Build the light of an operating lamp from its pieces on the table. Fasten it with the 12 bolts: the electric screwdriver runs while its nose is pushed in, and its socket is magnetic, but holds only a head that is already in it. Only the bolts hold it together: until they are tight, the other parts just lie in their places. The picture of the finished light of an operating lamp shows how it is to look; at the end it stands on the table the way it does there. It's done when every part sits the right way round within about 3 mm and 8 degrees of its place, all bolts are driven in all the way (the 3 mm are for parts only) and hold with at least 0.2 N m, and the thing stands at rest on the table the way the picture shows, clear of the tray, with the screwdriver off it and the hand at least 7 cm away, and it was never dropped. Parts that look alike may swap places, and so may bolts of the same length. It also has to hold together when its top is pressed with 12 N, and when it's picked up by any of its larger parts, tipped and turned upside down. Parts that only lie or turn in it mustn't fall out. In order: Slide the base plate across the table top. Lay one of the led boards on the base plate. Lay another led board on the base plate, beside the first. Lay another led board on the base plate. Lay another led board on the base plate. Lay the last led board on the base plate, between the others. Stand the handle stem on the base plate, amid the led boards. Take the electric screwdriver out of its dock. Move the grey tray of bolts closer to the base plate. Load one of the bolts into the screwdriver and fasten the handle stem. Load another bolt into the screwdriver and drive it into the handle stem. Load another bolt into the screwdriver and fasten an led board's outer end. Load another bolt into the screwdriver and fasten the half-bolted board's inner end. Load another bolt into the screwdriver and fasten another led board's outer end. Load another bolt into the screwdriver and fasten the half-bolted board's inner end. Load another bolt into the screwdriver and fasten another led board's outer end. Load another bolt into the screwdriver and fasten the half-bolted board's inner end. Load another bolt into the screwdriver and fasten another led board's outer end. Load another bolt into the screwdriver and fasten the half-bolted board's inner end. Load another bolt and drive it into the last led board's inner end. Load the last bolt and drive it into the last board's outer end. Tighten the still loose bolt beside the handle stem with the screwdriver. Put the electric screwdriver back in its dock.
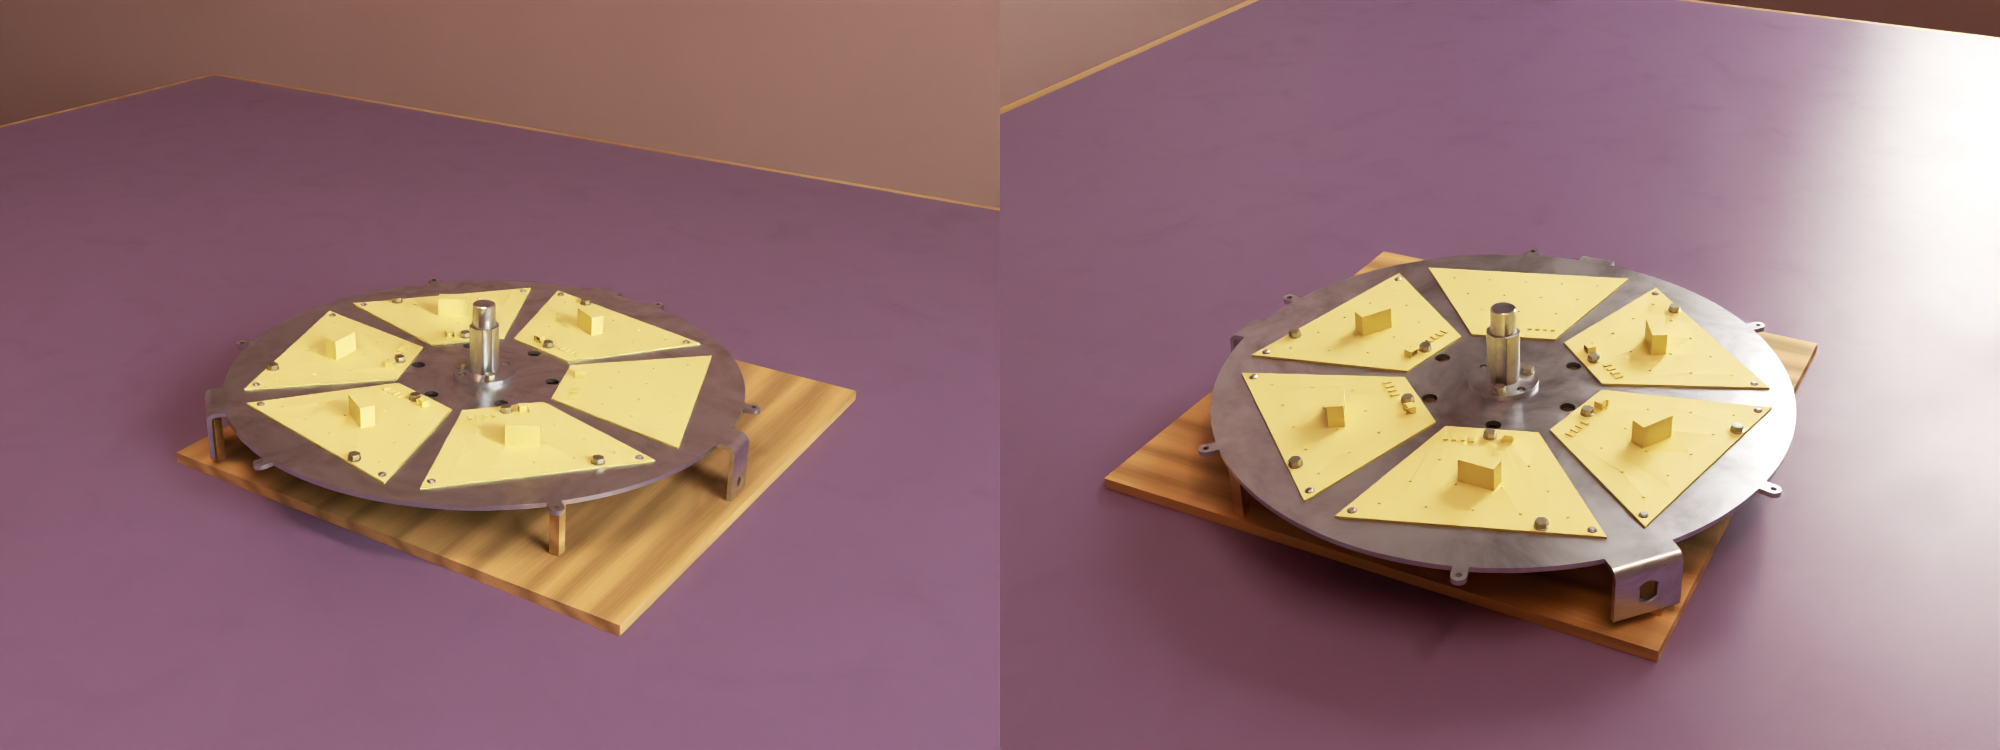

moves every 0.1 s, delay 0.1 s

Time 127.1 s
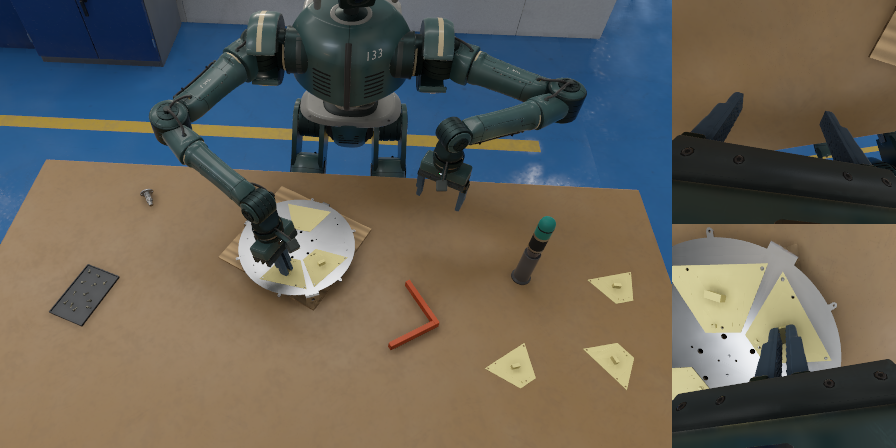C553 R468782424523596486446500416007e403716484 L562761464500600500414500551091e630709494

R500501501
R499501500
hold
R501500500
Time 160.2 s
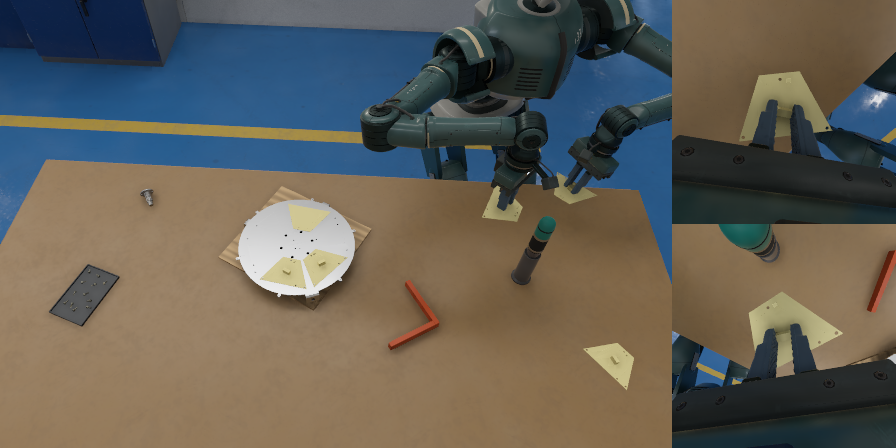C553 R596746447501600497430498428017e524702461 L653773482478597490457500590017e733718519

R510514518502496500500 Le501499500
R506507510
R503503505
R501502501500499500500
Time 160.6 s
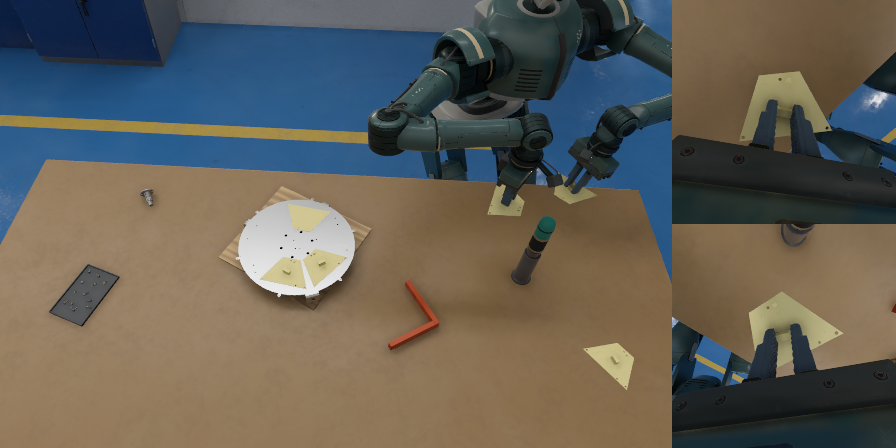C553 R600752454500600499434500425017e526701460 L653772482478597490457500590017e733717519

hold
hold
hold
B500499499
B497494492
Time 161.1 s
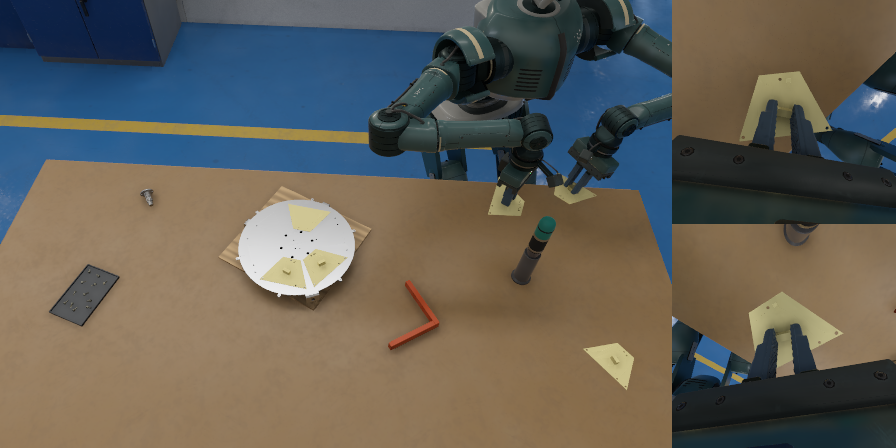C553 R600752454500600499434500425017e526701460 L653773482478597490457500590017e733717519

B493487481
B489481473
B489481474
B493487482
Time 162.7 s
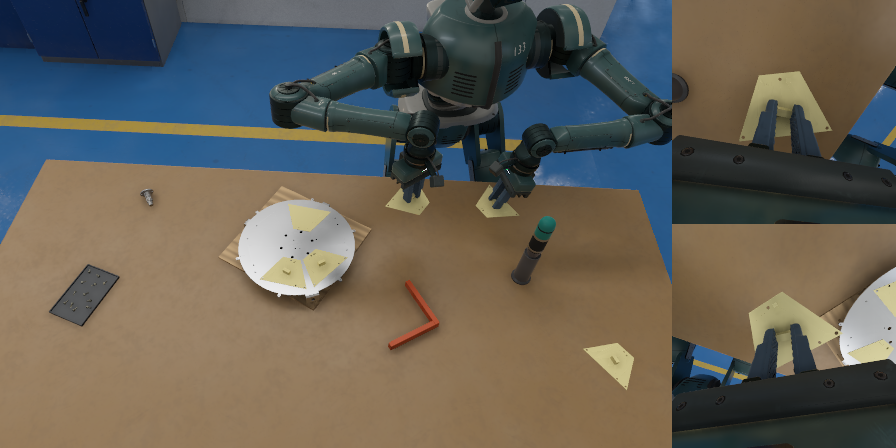C553 R535752458500600499415500447017e467701485 L594773469475597497485499599017e682718482

B499463458
B500465459
B500467462
B500471466
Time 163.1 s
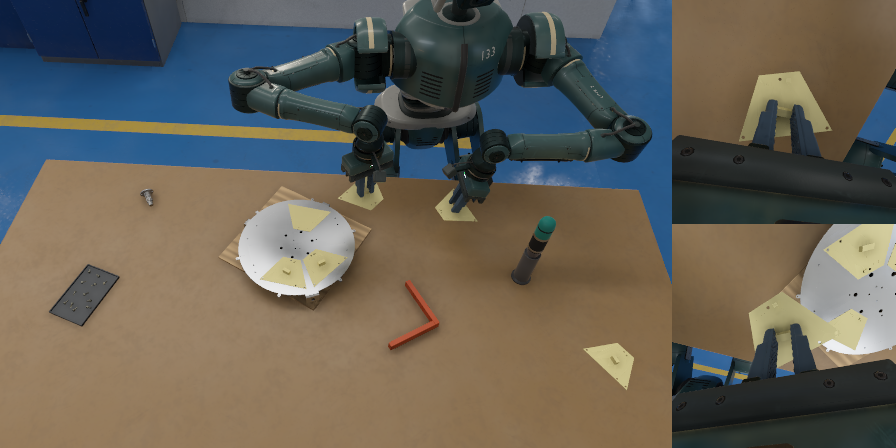C553 R509752462500600499409500457017e444701498 L569773466475597500497499600017e657718468

B499474470
B499478475
B500483480
B500488486
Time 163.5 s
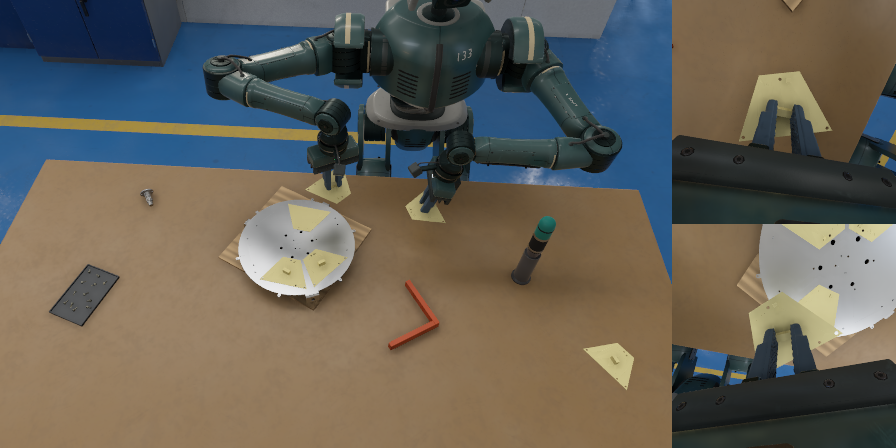C553 R493752468500600499406500465017e431701508 L553772467475597502505499600017e641718462

B500493493
hold
hold
hold
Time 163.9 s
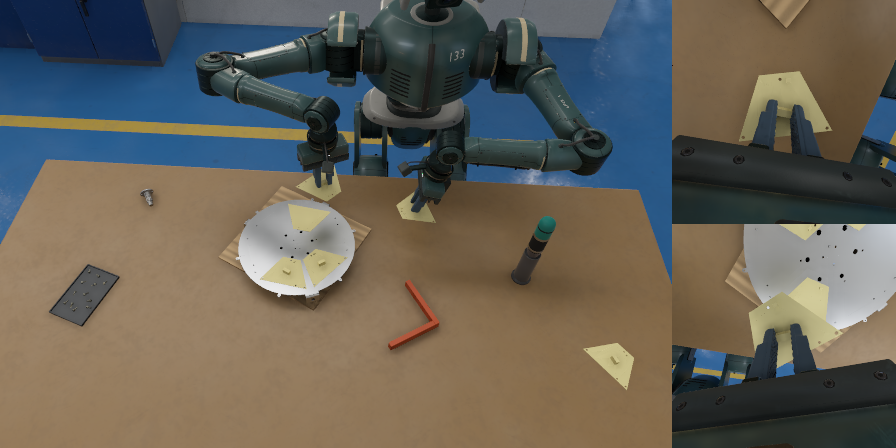C553 R490752468500600499406500466017e429701509 L550773467475597502506499600017e638718461

hold
hold
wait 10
R498501500 L497500499
R493502500498499499500 L492500498
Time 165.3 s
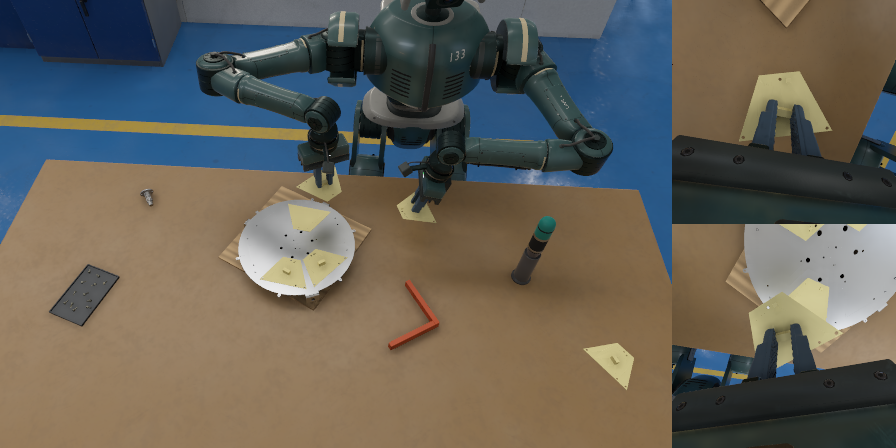C553 R490752468500600499406500466017e429701510 L550773467475597502506499600017e638718461

R485505502496498498500 L482500495
R476508504494497497500 L470499492
R468511504492496496500 L460500490
R461513505491496495500 L453500488
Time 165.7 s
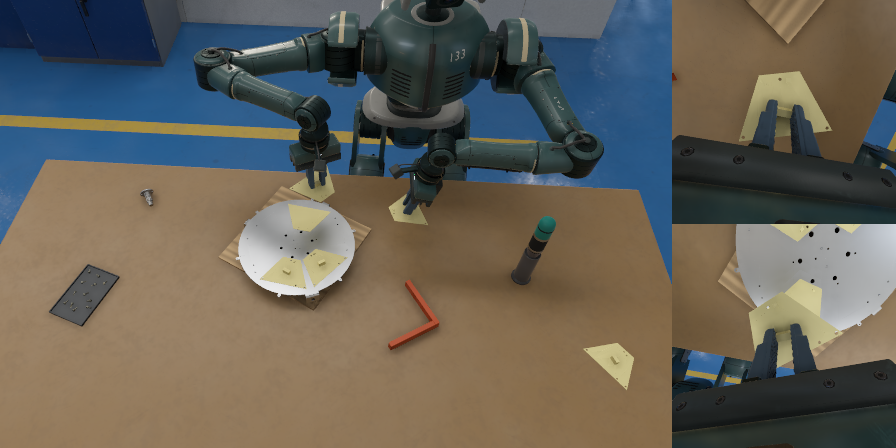C553 R483755469503600492407500463017e423705524 L541772464475597502506499600017e626718458

R461513505491495495500 L449501487
R465512504491496496500 L448501487
R472509502493497497500 L448501487
R482506501495498498500 L448500486
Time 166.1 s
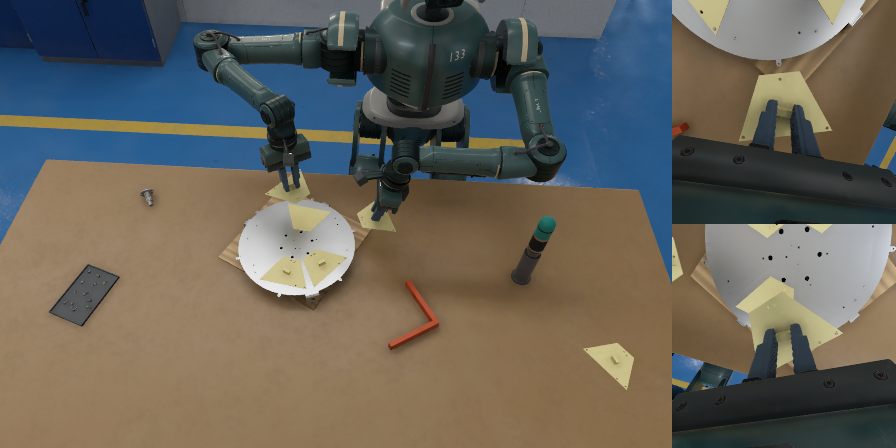C553 R467760471511597480410501457017e421708546 L519773459476597503506499600017e604718458

R490504501497499499500 L451502487
L458505489
L468509491
L479513493
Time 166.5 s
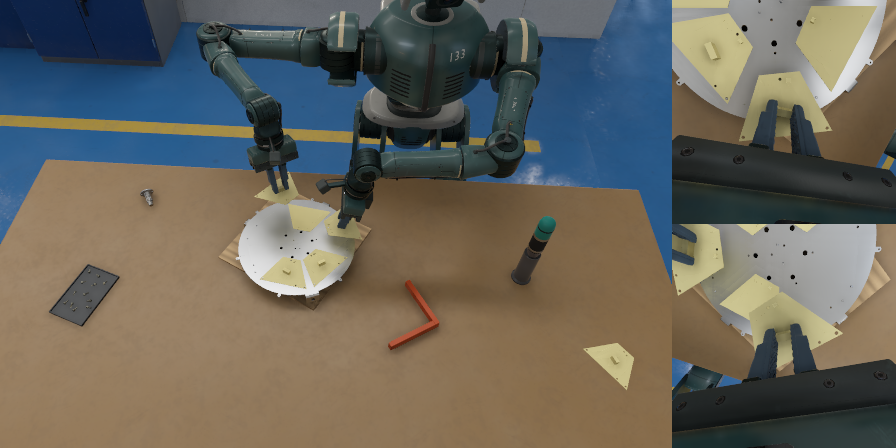C553 R463761471512596476411501455017e422708550 L499774454476597503506499600017e585719462

L489514496
L497512498
L500507500
L500503500
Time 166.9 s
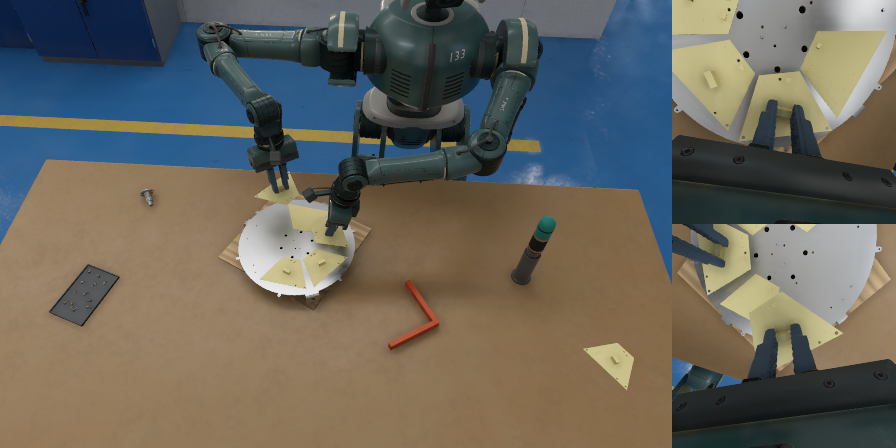C553 R463761471512596477410501455017e422708550 L495779453475597502506499600017e582721464

hold
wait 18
L500501500
L501503500
L501506500
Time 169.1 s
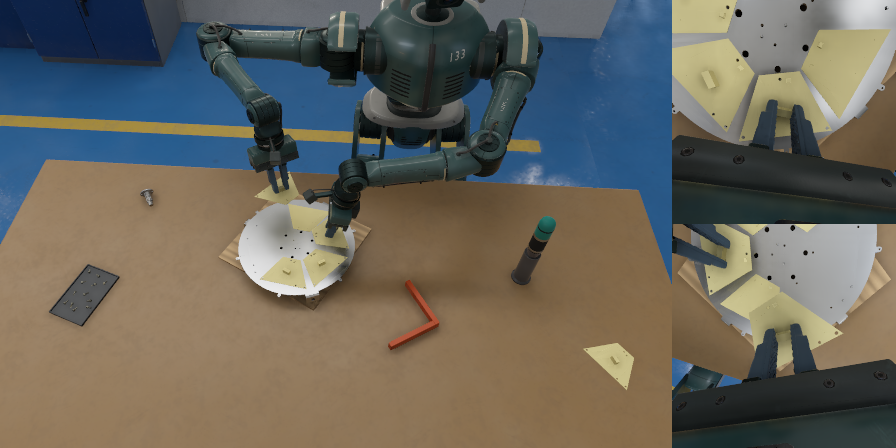C553 R463761471512596477410501455017e422708550 L495780453475597502506499600017e582722464

L500506499499500501500
L500504499
L500503499
L500502499
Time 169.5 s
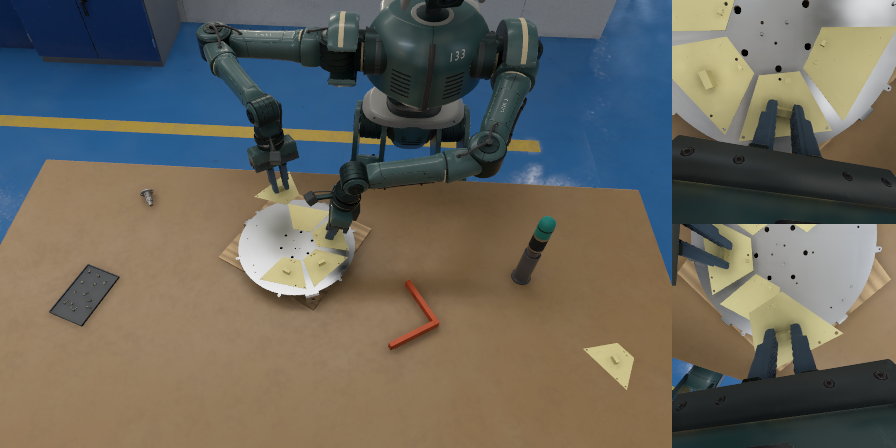C553 R463761471512596477410501455017e422708550 L495782453474597501506500600017e583723464

hold
L501500501
hold
L500500501
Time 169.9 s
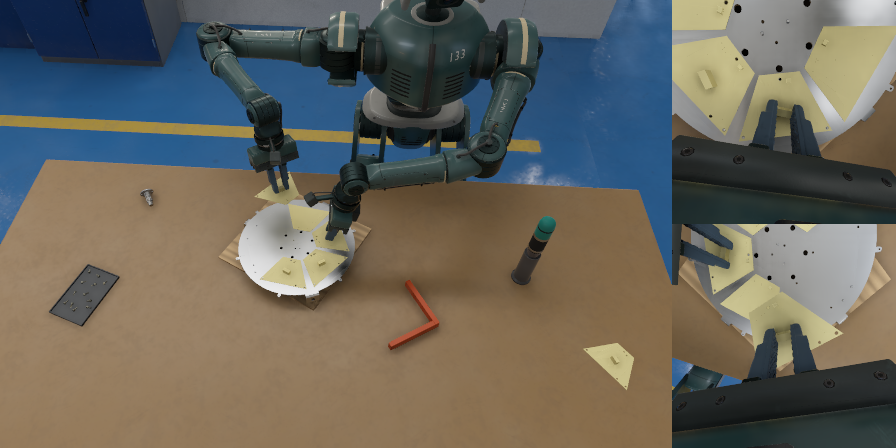C553 R463761471512596477410501455017e422708550 L496782453474597501506500600017e583723464

L499500500
hold
L500500500
L501501500
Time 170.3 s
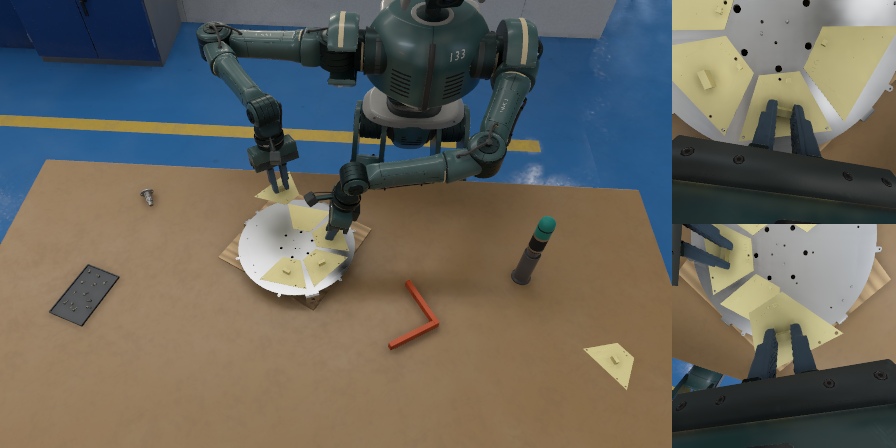C553 R463761471512596477410501455017e422708550 L495783453474597501506500600017e583723464

L501501500
L500501501
L500501500
L500502500
hold
L500502500
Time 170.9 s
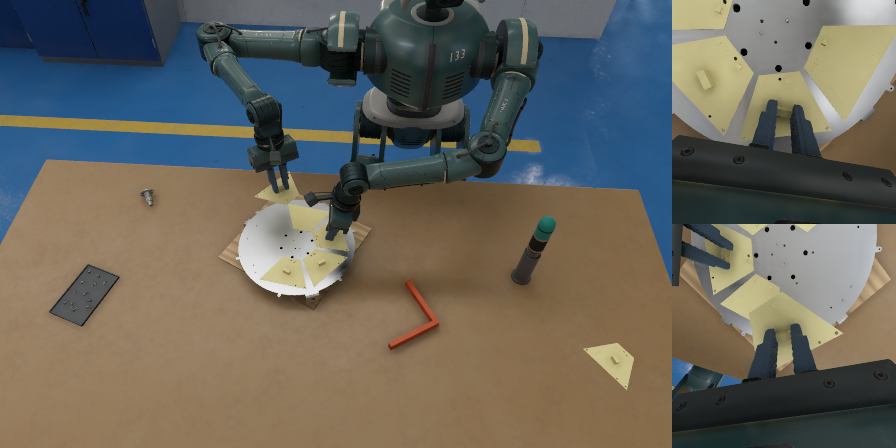C553 R463761471512596477410501455017e422708550 L495783453474597501506500600017e583723464

hold
hold
L500502500
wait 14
R499502498
R498505495
R495511489
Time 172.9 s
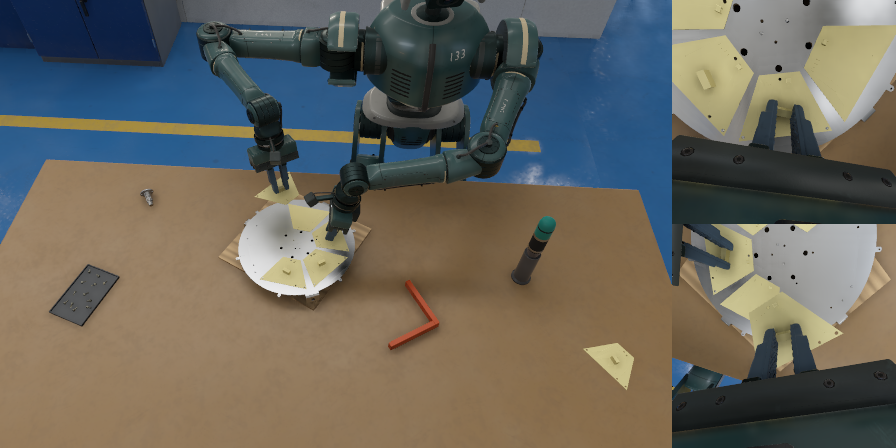C553 R463762471512596476410501455017e422708549 L495783453474597501506500600017e583723464

R491517483 L501502500500500499515
R489523481 L500501500500500499514
R490527481499500500500
R492526485
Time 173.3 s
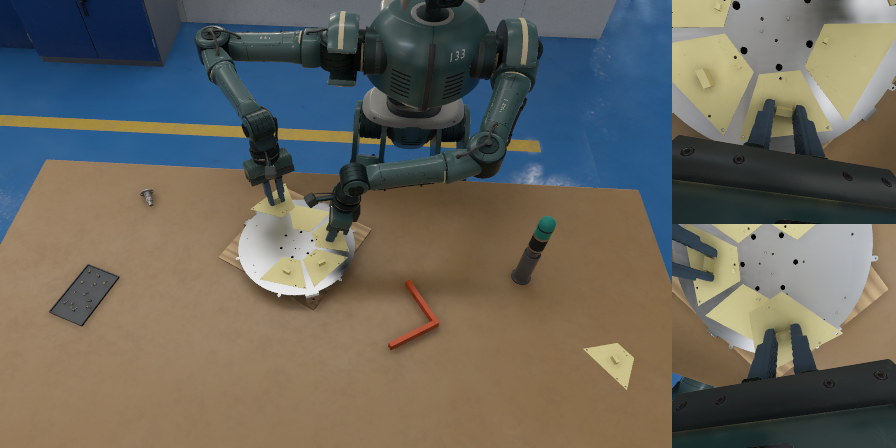C553 R459770464512596477410501455017e421708543 L496783453475597501506500600031e582723464

R495523491
R497517497
R499511499
R500506500 L500499500
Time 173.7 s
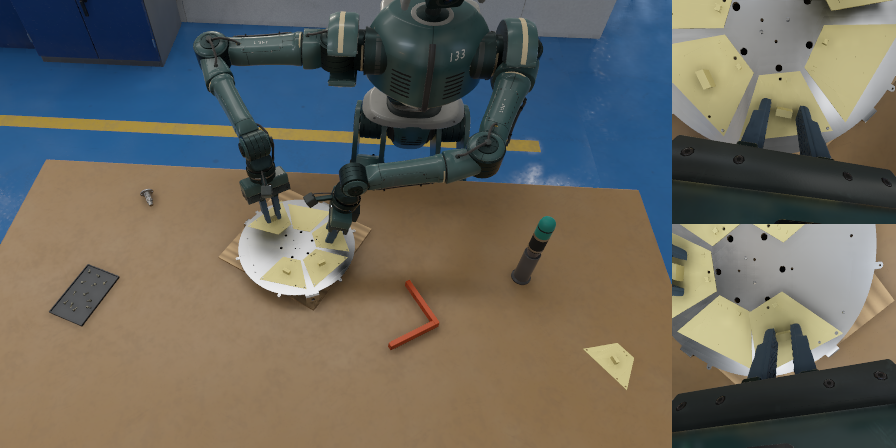C553 R457779460512596476411500455017e421709540 L495783453475597501506500600031e582723464

R500503500 L500498500
L501494500
L501488500
L506482500500499500500
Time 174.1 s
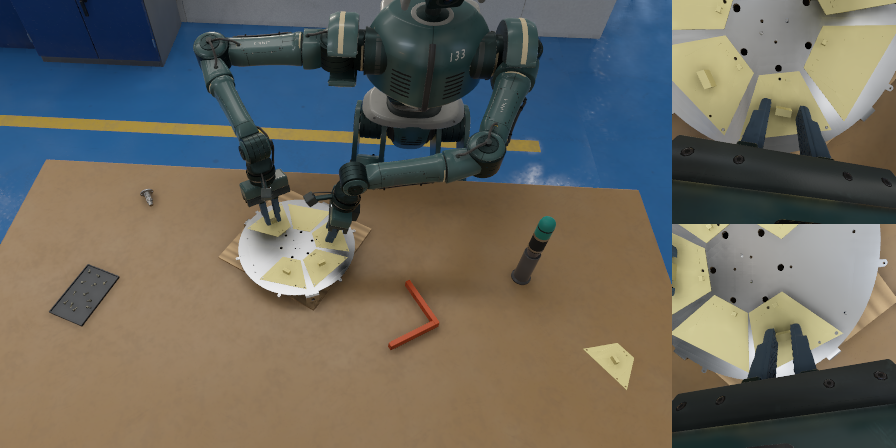C553 R457780460512596476411500455017e421709540 L496781453475597501506500600031e583722464

L514479500501497499500
L525481501502493499500
L535485501503490498500
L544490502503488497500
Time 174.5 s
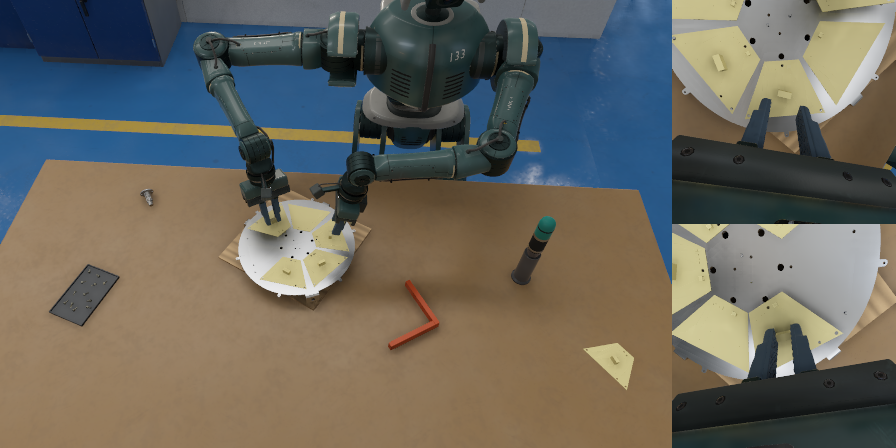C553 R457780460512596476411500455017e421709540 L503773453476597501499499600031e593718460

L550492503503487496500
L553494504503486496500
L553495504504486496500
L552496504504486496500
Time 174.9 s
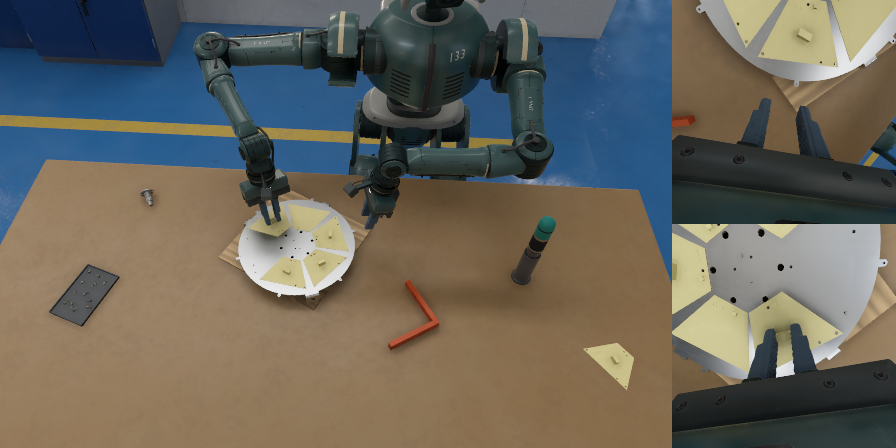C553 R457780460512596476411500455017e421709540 L524770455480598501479495598031e612715457

L553496505503486496500
L554495506502486496500
L554495506503485496500
L553496505503485496500
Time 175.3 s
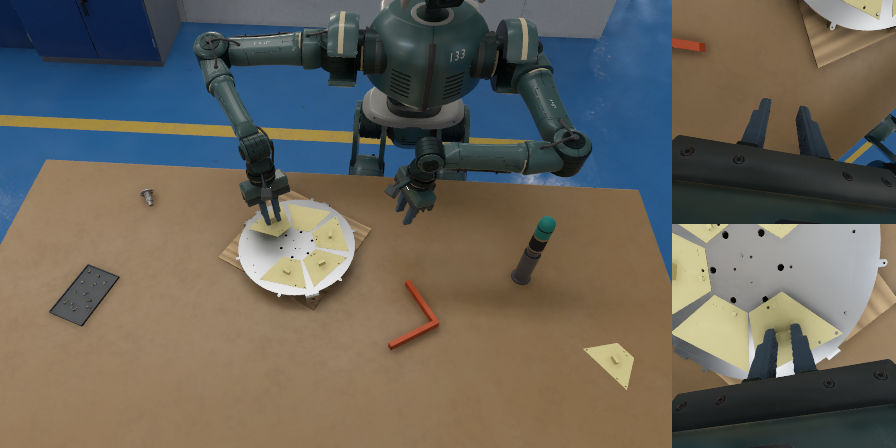C553 R457780460512596476411500455017e421709540 L547767457485599501459493591031e632714459

L554497503502486496500
L555496503502486496500
L555495503502486496500
L554494503502486496500
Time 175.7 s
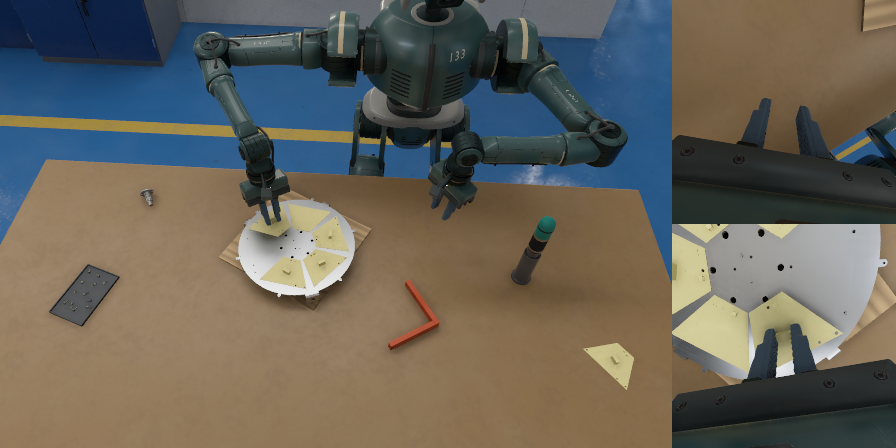C553 R457780460512596476411500455017e421709540 L570765459490599501440493580031e652712467

L554495504502485496500
L553495504501485496500e539491531
L552495504501486496500
L548495504501487496500
